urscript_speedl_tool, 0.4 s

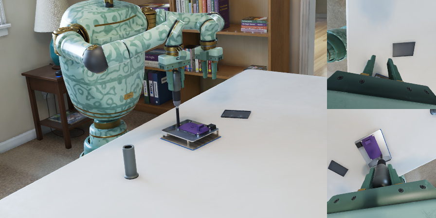R 7 503 1642, -1 100 2, -84 0 -54, 35. L 153 555 1918, 0 100 0, 79 0 -61, 34. Base. Camera 1476, -3 34 94, 100 8 0

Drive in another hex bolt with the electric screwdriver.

speedl(in_tool([0.000, -0.001, 0.009, 0.00, 0.00, 0.00]), a=5) # right
rq_move(196) # right
speedl(in_tool([0.000, 0.000, 0.000, 0.00, 0.00, 0.00]), a=5) # left
rq_move(177) # left
set_base([0.000, 0.000, 0.000])
